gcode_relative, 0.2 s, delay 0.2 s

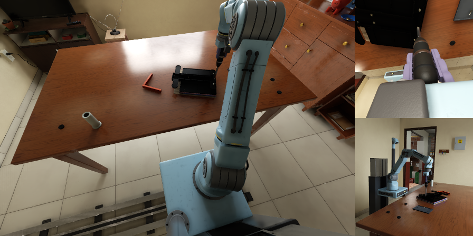R 604 -208 213, 0 0 -100, 0 -100 0, 32. Base. Camera 8 168 636, 52 -13 -84, -24 -97 0

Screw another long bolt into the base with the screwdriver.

G91 G1 X0.6 Y-0.1 Z-1.9 A0.0 B0.0 C0.0 S0.0
